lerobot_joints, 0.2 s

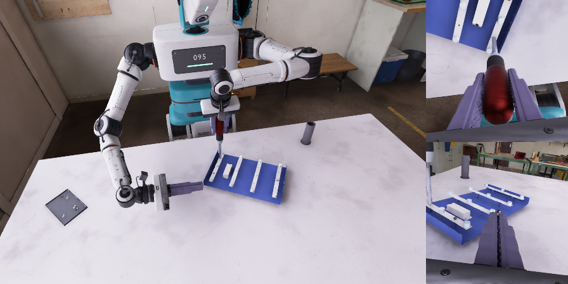R joints 41 33 -53 58 -41 76 -105, 490 -71 81, -9 99 -14, 100 9 0, 2. L joints 97 21 -92 107 -68 91 86, 318 39 193, -27 1 -96, 1 -100 -1, 35. Torso joints 344. Base. Camera 1037 -87 801, -73 10 -68, 17 98 -4
{"right_j1.pos": 40.9, "right_j2.pos": 32.5, "right_j3.pos": -52.9, "right_j4.pos": 58.0, "right_j5.pos": -41.4, "right_j6.pos": 76.1, "right_j7.pos": -104.5, "right_grip.pos": 1, "left_j1.pos": 97.3, "left_j2.pos": 21.1, "left_j3.pos": -91.8, "left_j4.pos": 106.8, "left_j5.pos": -67.8, "left_j6.pos": 90.6, "left_j7.pos": 85.7, "left_grip.pos": 27, "t1.pos": 344.0, "forward.pos": 0.0, "left.pos": 0.0, "turn_left.pos": 0.0}

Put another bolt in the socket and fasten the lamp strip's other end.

{"right_j1.pos": 41.0, "right_j2.pos": 32.4, "right_j3.pos": -52.9, "right_j4.pos": 57.8, "right_j5.pos": -41.4, "right_j6.pos": 76.2, "right_j7.pos": -104.5, "right_grip.pos": 0, "left_j1.pos": 96.8, "left_j2.pos": 21.3, "left_j3.pos": -92.2, "left_j4.pos": 106.8, "left_j5.pos": -68.7, "left_j6.pos": 90.0, "left_j7.pos": 85.4, "left_grip.pos": 19, "t1.pos": 343.8, "forward.pos": 0.0, "left.pos": 0.0, "turn_left.pos": 0.0}
